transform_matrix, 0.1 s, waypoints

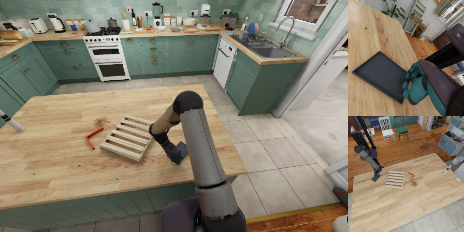R 438 82 20, -2 -3 -100, -69 -72 4, 1, tips 18 35 106, 18 59 108, 6 43 74, -10 40 66, -22 39 59. Base. Camera 24 144 809, 70 -9 -71, -13 -99 0
matrix: 0.725 -0.689 -0.019 0.438 -0.689 -0.724 -0.031 0.082 0.008 0.036 -0.999 0.020; gripper: 0.001; thumb: 0.018 0.035 0.106; index: 0.018 0.059 0.108; middle: 0.006 0.043 0.074; ring: -0.010 0.040 0.066; little: -0.022 0.039 0.059
base: 0.000 0.000 0.000

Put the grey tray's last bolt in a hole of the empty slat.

matrix: 0.673 -0.739 -0.021 0.438 -0.739 -0.673 -0.027 0.083 0.006 0.034 -0.999 0.018; gripper: 0.000; index: 0.018 0.058 0.108; little: -0.021 0.039 0.060
